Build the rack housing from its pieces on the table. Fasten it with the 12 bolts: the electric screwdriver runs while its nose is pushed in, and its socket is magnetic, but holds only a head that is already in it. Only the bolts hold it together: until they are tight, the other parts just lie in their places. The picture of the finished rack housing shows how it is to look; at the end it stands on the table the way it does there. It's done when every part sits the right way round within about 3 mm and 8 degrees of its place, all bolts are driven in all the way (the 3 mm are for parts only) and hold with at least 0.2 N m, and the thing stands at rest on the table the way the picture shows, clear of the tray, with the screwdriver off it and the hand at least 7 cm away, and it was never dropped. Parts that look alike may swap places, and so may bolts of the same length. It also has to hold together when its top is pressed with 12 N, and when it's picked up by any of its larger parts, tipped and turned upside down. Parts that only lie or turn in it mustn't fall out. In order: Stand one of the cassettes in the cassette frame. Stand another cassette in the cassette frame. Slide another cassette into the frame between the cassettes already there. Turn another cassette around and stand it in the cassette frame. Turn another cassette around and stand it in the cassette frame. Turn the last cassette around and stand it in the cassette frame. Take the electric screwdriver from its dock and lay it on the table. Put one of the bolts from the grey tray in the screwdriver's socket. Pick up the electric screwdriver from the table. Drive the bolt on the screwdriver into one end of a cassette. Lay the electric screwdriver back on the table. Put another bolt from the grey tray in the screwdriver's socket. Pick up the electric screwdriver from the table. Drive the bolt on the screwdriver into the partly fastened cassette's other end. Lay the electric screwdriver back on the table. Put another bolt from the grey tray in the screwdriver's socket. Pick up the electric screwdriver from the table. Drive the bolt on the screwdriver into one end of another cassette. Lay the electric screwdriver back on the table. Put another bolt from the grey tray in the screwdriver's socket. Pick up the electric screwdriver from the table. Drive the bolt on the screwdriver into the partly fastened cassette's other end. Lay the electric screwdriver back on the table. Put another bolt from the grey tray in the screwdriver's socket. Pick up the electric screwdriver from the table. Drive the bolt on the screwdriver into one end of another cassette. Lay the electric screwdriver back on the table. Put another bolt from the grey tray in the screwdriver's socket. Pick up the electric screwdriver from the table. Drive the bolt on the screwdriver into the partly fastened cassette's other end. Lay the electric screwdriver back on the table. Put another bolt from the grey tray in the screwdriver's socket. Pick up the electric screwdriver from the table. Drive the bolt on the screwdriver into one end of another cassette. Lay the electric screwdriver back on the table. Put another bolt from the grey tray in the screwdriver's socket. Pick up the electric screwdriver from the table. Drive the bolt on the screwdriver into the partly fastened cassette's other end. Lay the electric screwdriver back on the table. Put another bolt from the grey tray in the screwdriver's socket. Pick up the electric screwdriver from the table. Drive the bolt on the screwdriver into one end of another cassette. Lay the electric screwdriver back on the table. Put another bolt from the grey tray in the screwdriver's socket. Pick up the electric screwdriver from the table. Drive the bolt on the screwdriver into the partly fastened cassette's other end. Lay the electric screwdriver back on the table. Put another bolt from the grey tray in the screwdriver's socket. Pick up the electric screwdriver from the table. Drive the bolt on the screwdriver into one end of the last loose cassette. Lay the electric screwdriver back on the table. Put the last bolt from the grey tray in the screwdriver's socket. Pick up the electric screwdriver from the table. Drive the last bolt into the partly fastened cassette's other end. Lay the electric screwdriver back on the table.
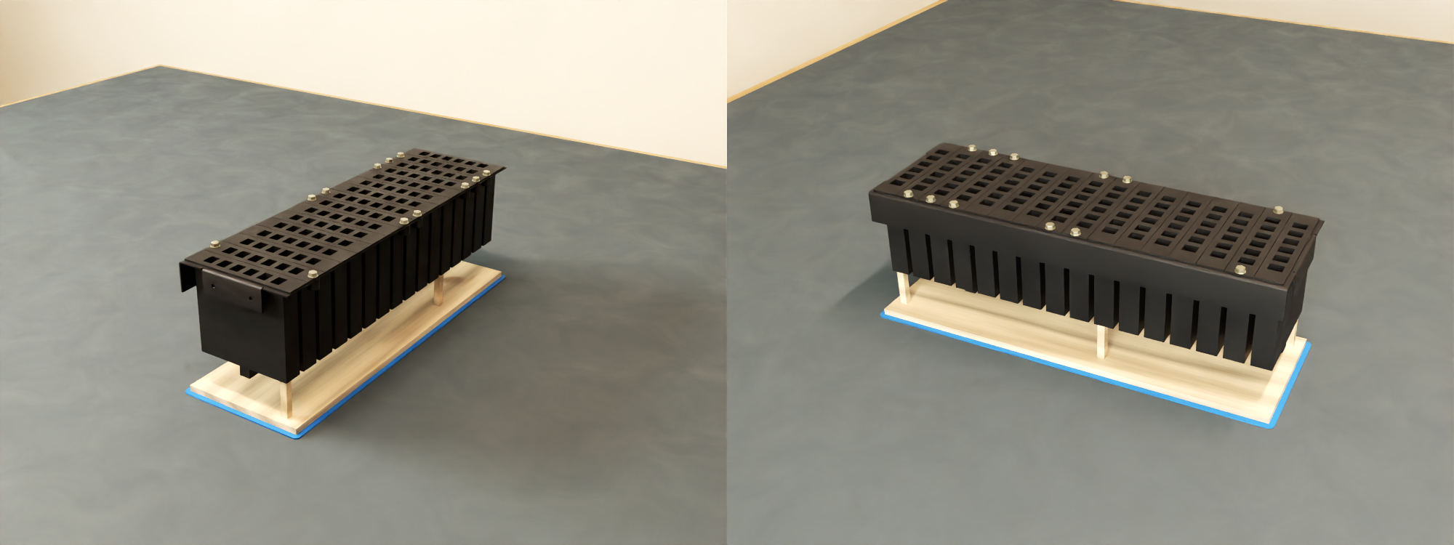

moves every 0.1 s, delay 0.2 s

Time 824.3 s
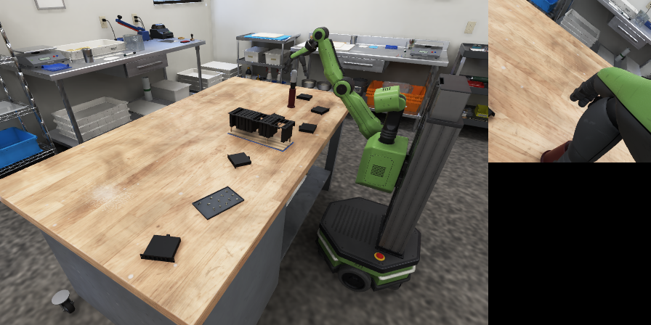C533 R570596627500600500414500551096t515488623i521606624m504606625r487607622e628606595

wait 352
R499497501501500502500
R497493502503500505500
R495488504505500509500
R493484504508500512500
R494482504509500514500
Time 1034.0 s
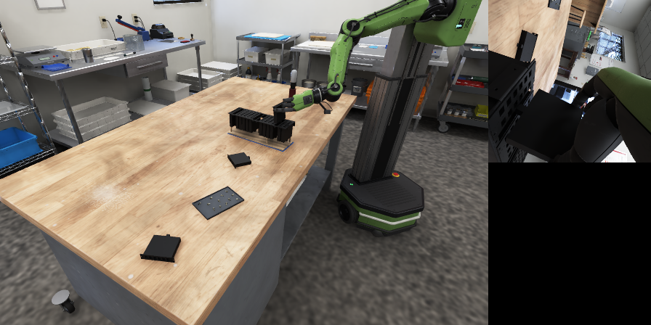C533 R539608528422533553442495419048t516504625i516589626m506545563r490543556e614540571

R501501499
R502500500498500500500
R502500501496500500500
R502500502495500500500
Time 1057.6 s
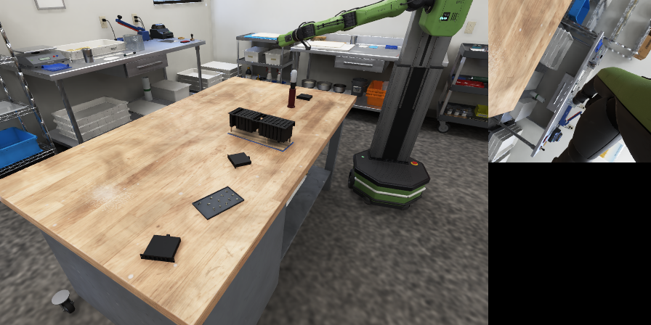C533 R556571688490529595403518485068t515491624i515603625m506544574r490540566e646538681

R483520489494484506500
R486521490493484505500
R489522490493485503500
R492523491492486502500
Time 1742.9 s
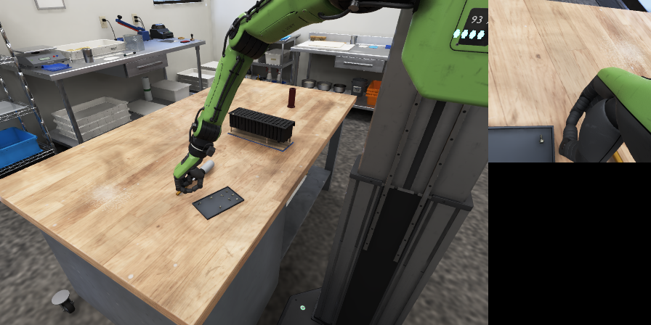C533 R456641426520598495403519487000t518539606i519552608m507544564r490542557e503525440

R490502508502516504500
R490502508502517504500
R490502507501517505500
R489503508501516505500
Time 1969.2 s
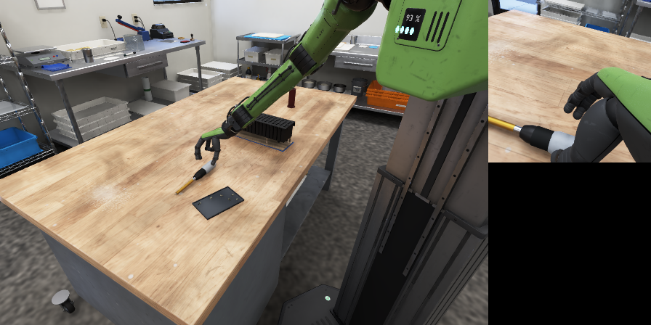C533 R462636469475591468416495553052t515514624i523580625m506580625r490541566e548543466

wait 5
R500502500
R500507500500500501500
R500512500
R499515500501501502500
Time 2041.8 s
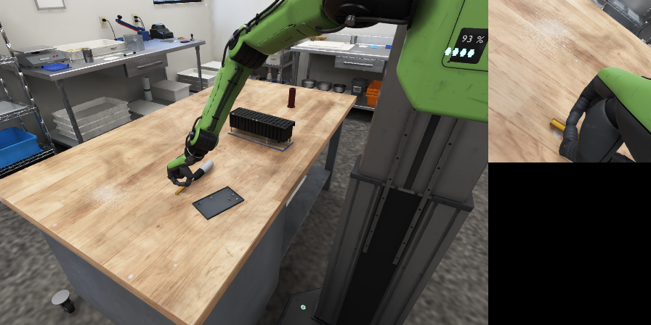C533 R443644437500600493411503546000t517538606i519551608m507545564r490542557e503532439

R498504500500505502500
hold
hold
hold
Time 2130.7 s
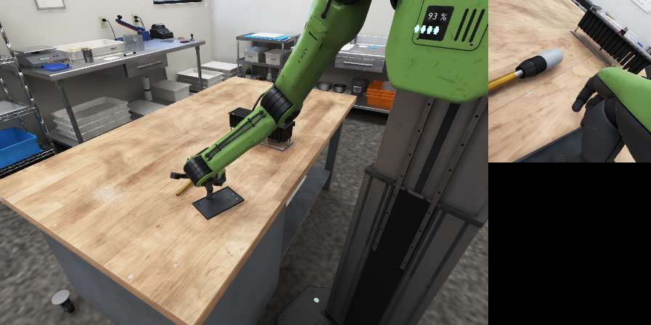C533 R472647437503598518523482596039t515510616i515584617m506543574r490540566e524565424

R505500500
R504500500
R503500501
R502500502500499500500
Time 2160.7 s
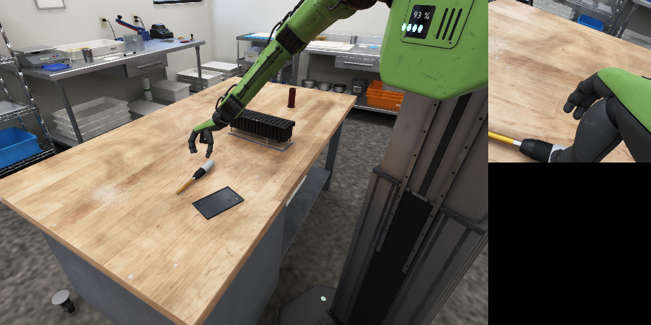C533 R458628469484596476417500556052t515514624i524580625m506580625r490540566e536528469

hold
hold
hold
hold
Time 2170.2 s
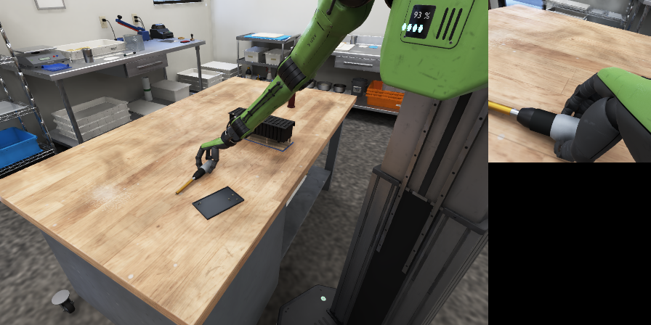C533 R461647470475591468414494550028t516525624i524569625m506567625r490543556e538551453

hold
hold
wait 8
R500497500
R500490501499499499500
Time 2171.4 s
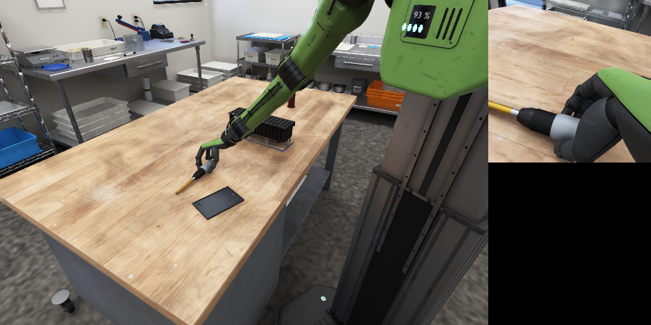C533 R461647470475591468414494550028t516525624i524569625m506567625r490543556e538551453

R500480502499499497500t502520494
R500469501498500495500
R498466499499496496500
R492469498501487501500
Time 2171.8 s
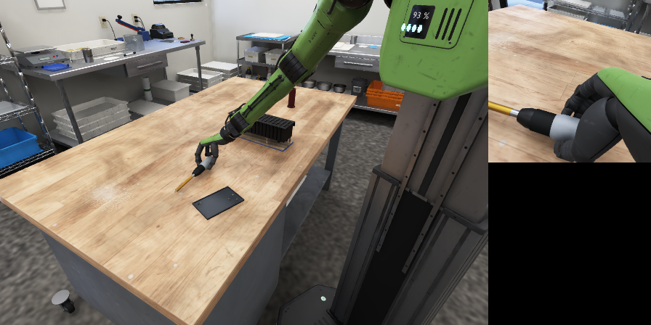C533 R461641471478591466413497550028t516525624i524569625m506567625r490543556e539547458

R487473498502480504500
R486473498503478506500
R488472498503478506500
R490471497503478506500
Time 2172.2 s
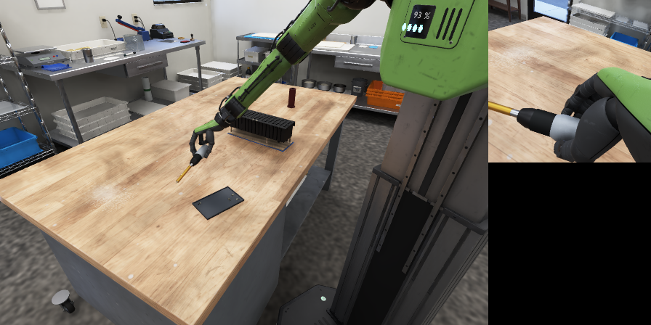C533 R457629470483592465405495531028t516525624i524569625m506567625r490543556e537535466

R491471497503478507500
R492471496503478507500
R494473495503479507500
R496476496502482506500
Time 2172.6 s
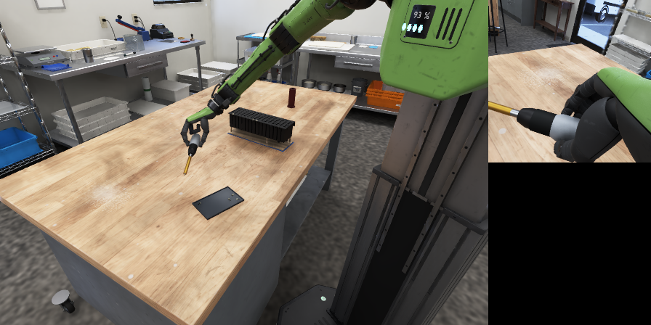C533 R453617469487592464401485497028t516525624i524569625m506567625r490543556e532528469

R498481496502486504500
R499486497501490503500
R500491497500494502500
R500495498500497501500
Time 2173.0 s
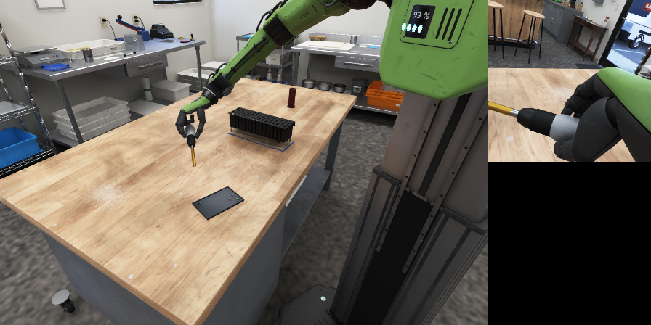C533 R451608467489593465406478472028t516525624i524569625m506567625r490543556e527522470

hold
R501499500
hold
hold
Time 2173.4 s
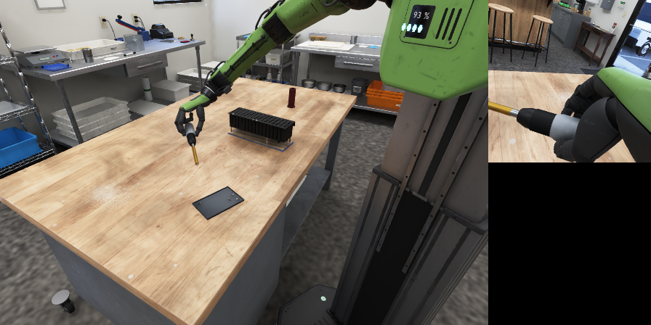C533 R451606466489593465408477468028t516525624i524569625m506567625r490543556e526521470

R501499502t501520494 B500500494
R505500508499502500500 B500500483
R511502517499503499500 B500500470
R516502525499504499500 B500500458
R519502527499504500500 B500500448
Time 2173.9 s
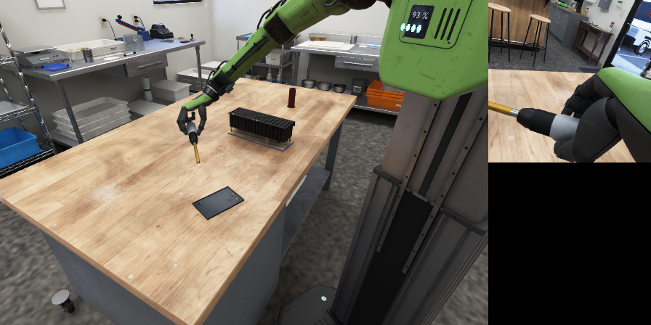C533 R454606471488593465407477471028t516525624i524569625m506567625r490543556e529522471

R520502524499504500500 B500500439
R519501519499504500500 B500500432
R517500515499503500500 B500500427
R515500511500503500500 B500500424
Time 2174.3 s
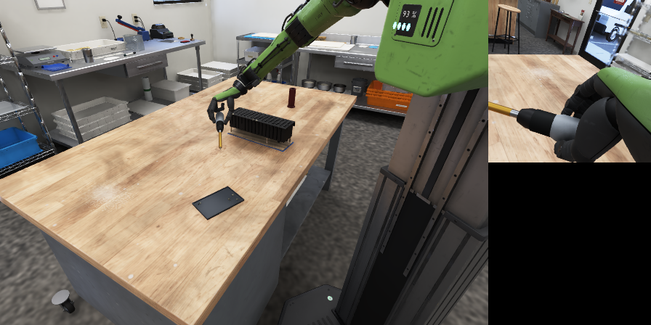C533 R480608499482592466403478491028t515525624i524569625m506567625r490543556e548525478

R511499508500502500500 B500500422
R507499504 B500500422
B500500425
R497499498 B500500430
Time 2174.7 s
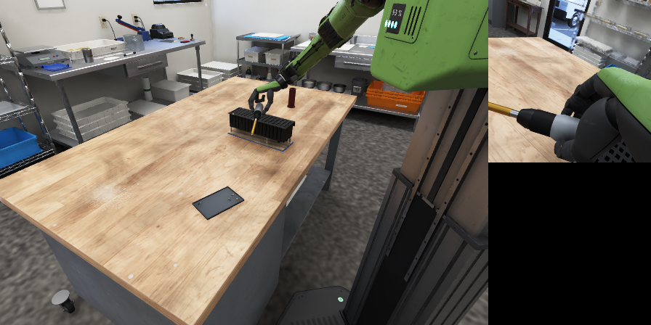C533 R520608524473592472404477517028t515525624i524569625m506567625r490543556e575527483

R491499496500499500500t502520494 B500500437
R486498494500498499500 B500500445
R481498493500497499500 B500500455
R476497493501497500500 B500500465
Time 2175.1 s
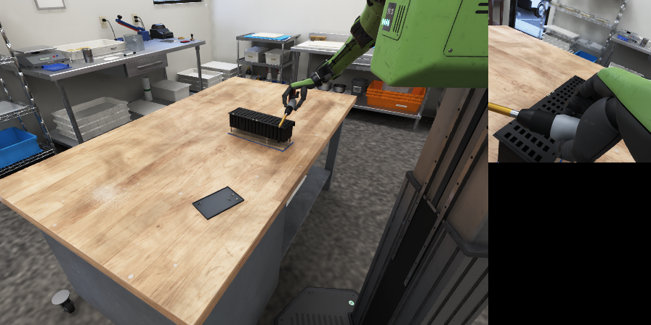C533 R554608535468592478410477537028t515525624i524569625m506567625r490543556e600527483

R472496492501496500500 B500500477
R470495491501496500500 B500500490
R469495490501496500500
R474495491501497500500
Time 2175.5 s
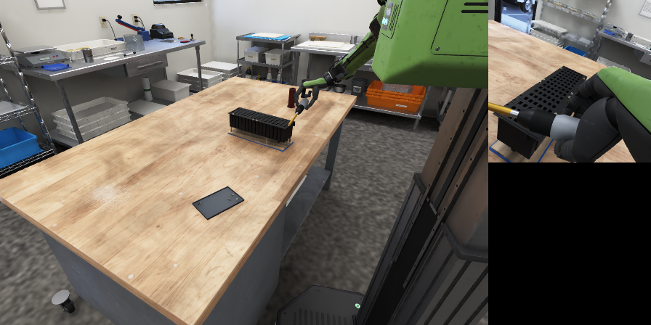C533 R563608536467593481412478542028t515525624i524569625m506567625r490543556e612524483

R484497494500498500500
R493498497
R498499499
hold
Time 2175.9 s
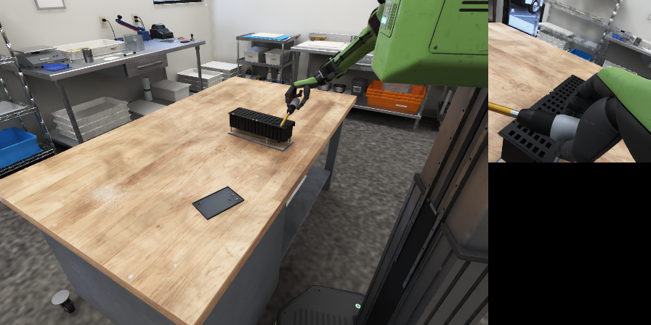C533 R553606532469593480410478538028t515525624i524569625m506567625r490543556e611521485

hold
Rt503520494
hold
hold
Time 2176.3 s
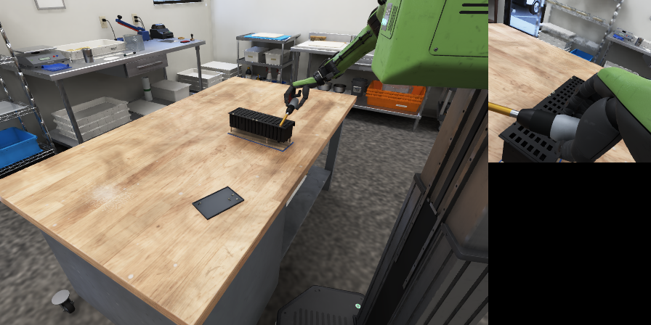C533 R552606532468593480410478538028t515525624i524569625m506567625r490543556e611521485

hold
hold
hold
hold
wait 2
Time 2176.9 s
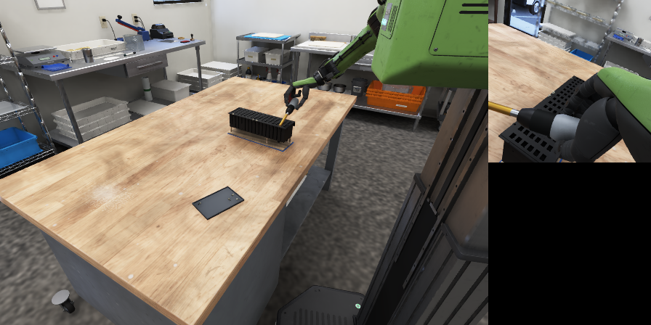C533 R552606532468593480410477538028t516525624i524569625m506567625r490543556e611521485

hold
R500496499
R500489499
R500480499e500482500
R500474499e500476500
R500471499e500472500
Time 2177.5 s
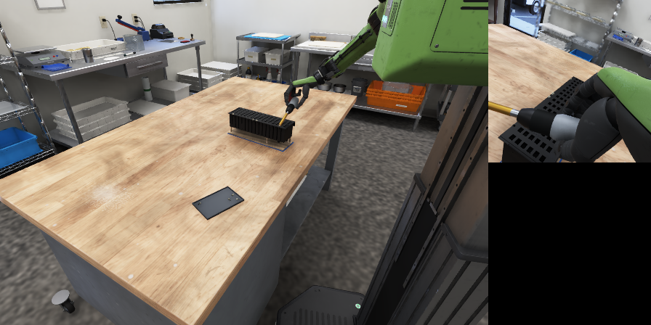C533 R552605532468593480410477538028t516525624i524569625m506567625r490543556e611519485

R501470499e500470500
R501471499e501471499
R500475499e501475498
R500482498t502520494e502481498
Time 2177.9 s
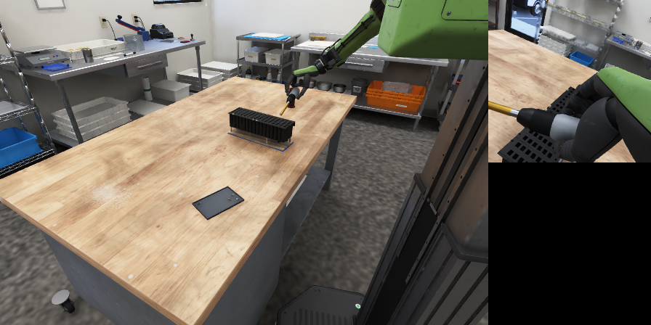C533 R552593533469593479410478537028t516525624i524569625m506567625r490543556e610508486

R500490498
hold
hold
R500499500
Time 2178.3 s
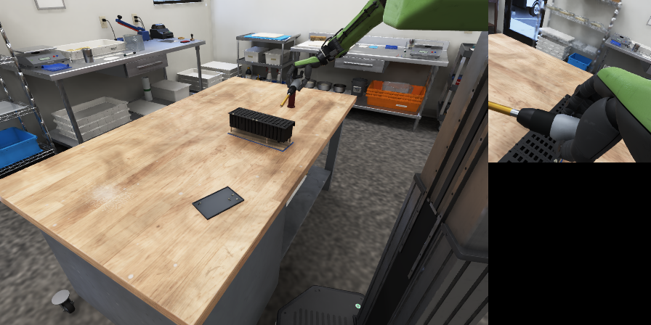C533 R552586532468593480410477538027t516525624i524569625m506567625r490543556e611500485

hold
hold
hold
R499498497502496501500
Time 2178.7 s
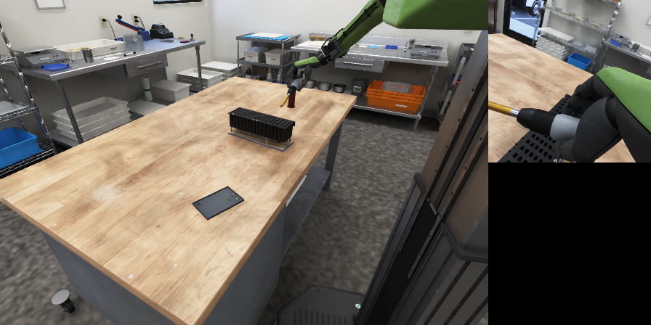C533 R552586532468593480410477538027t516525624i524569625m506567625r490543556e611500485

R498498495505491501500
R497498492509487502500
R497498489512483503500
R497497488514482504500
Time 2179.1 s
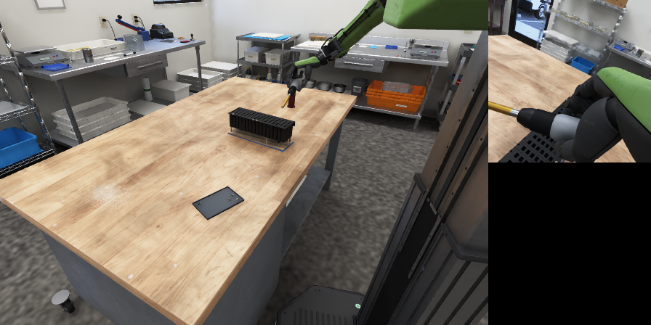C533 R552586531469593482408475531027t516525624i524569625m506567625r490543556e611501485

R497497489514483504500
R495497490515483505500
R493496492516483505500
R492496493516484506500
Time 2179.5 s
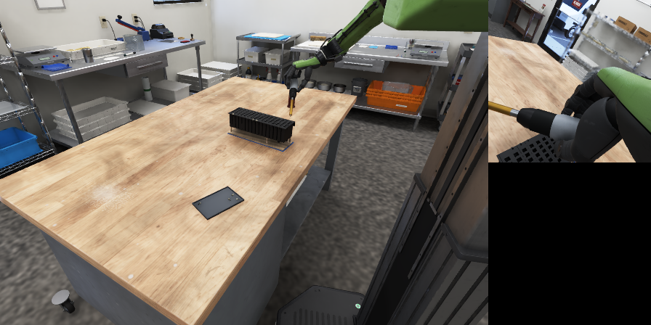C533 R550585527468594492405468501027t516525624i524569625m506567625r490543556e611501485

R491496493516485506500
R490495493516485506500
R490495495517486507500t501520494
R489495496517486507500
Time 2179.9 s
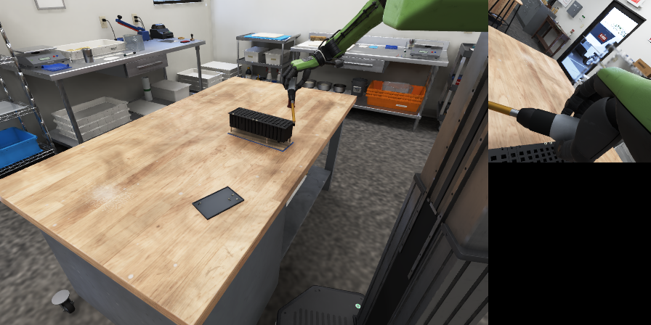C533 R547584525460591506412463470027t516525624i524569625m506567625r490543556e611501485

R489495496518487507500
R488494497518487507500
R487494497518488507500
R486493498518488508500
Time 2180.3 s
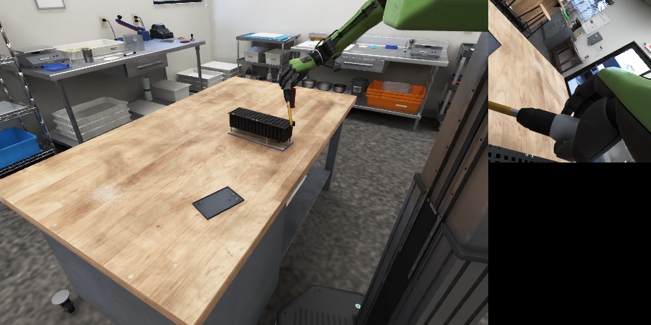C533 R542582524448583520425467443027t516525624i524569625m506567625r490543556e610501485

R485493499519488508500
R486494498519489508500
R486496497519490508500m500492498
R489498495518492507500i498489497
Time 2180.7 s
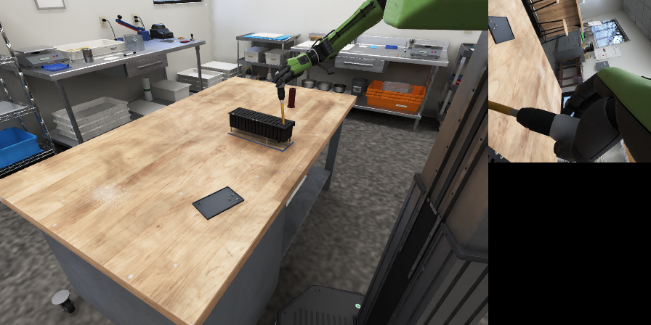C533 R535579523435570531440478423027t516525624i524569625m506567625r490543556e609501485

R491500494516494506500
R494501495512496505500t501519495
R496500495508497504500m499492497
R498500497504498502500
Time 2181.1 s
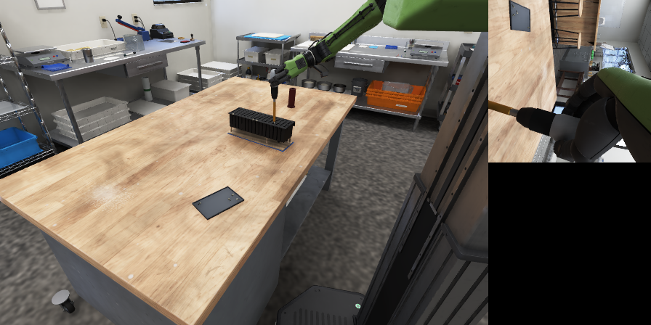C533 R530578522424553538452495412027t516526624i524569625m507567626r490543556e609503485

hold
hold
hold
hold
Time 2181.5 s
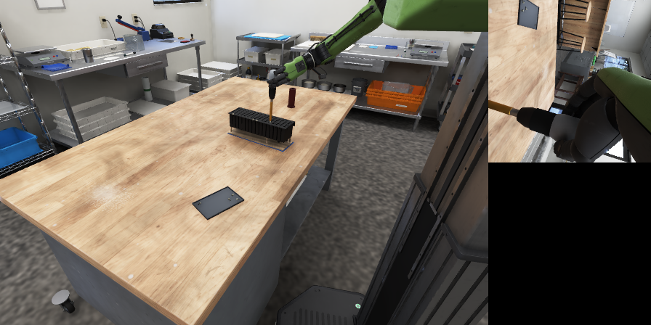C533 R528578521421547540455500411027t516525624i523569625m506567626r490543556e610504484

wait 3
Rt500519494
Ri499489497
Rt500519495
hold
hold
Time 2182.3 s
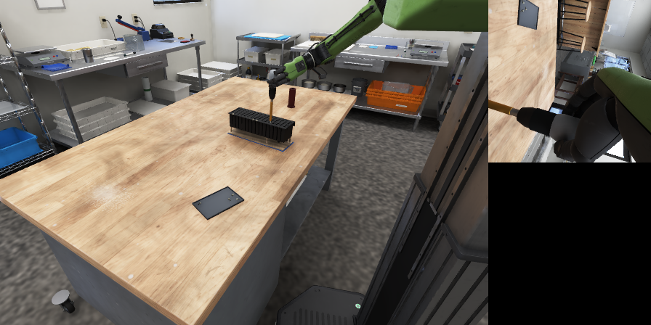C533 R528578521421547540455500411027t516526624i523569625m506567626r490543556e610504484

hold
hold
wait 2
R501500499501500500500
R502503499502501499500
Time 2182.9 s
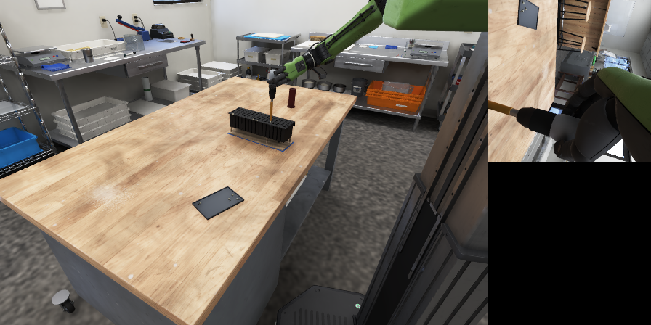C533 R528578521421547540455500411027t516525624i524569625m506567626r490543556e610504484

R503505499502502499500
R502504499
R500502499501501500500
hold
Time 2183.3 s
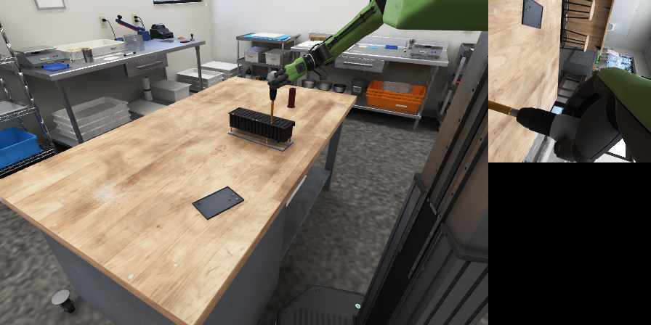C533 R529580521422547542453502412027t516525624i524569625m506567626r490543556e610505483

hold
hold
hold
Rt500519495
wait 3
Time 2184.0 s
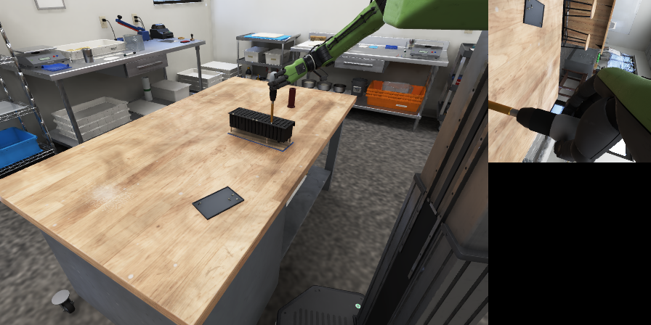C533 R529580521423547543453503412027t516525624i524569625m506567626r490543556e611505483

hold
hold
R500500499
R500500498
R500500497
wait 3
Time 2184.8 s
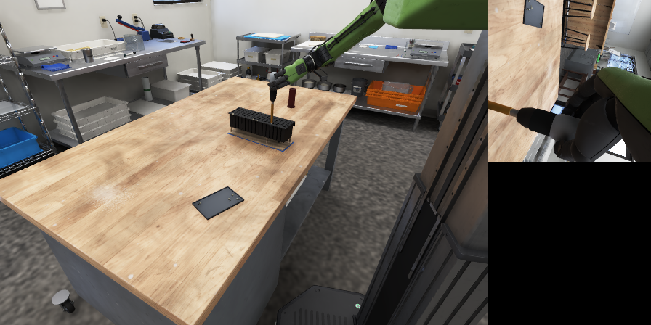C533 R529580521423547543453503412027t516525624i524569625m506567626r490543556e611505483

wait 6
Rt499519495
R499500500
R498500500500501500500
R498501499t500519495
R499502499500502500500
R499503499
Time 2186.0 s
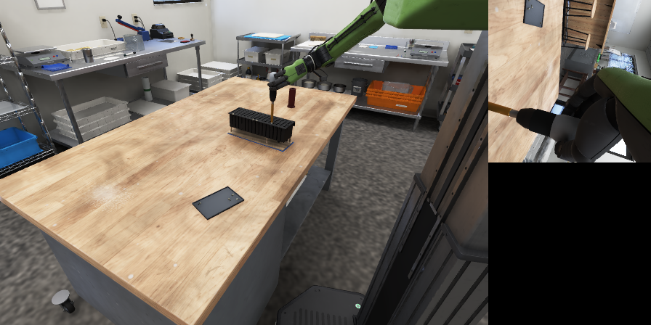C533 R529581521423547543452503412027t515525624i524568625m506567626r490543556e611505483

R499501499500501500500t501519495
R500501500
hold
hold
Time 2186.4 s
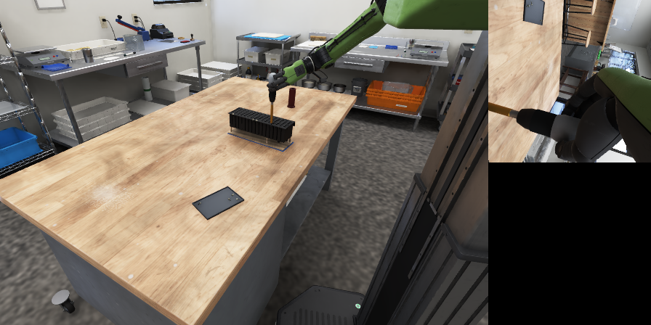C533 R528581520424547545450502413027t514525624i524568625m506567626r490543556e611506482

hold
hold
Rt502519495
hold
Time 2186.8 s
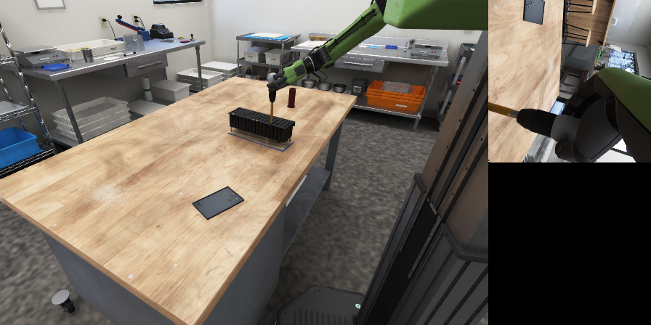C533 R528581520424547545450502413027t514525624i524568625m506567626r490543556e611507482

R500499500
R500497500500498500500
R500496500
hold
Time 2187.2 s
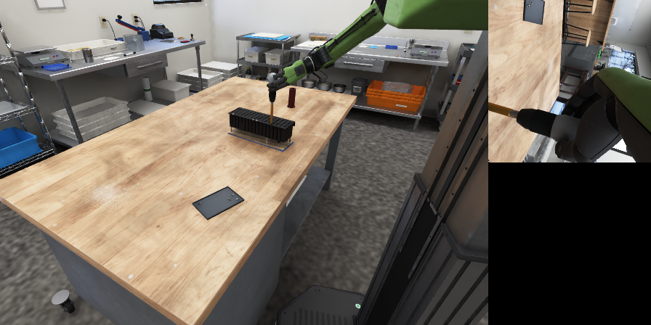C533 R528581521424547545450502413027t514525624i524568625m506567626r490543556e611506482

R500498499500499500500m500492497
hold
hold
R500500499
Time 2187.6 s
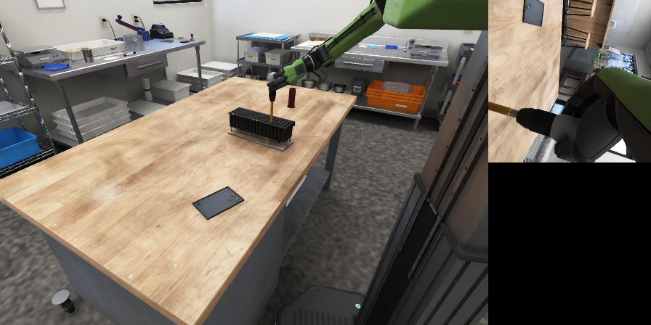C533 R528580521423547543452502412027t515525624i524568625m506567626r490543556e611506483

hold
Rt502520495
hold
hold
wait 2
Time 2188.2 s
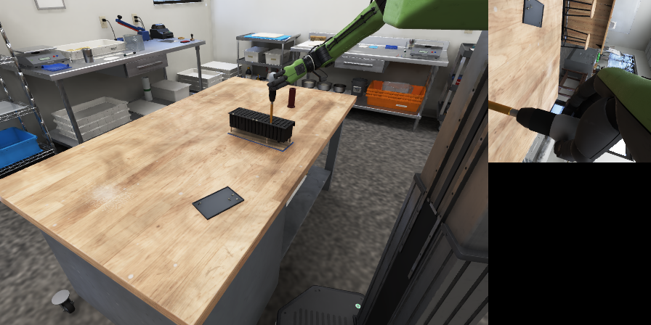C533 R528580520423547543452502412027t516525624i524569625m506566626r490543556e611505483

hold
hold
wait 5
R501499501
R502499502
